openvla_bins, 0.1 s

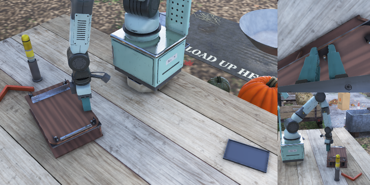R -202 49 1139, 1 75 66, 22 64 -74, 20. Camera 871, -1 -75 -66

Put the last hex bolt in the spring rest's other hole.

128 128 128 128 128 128 44
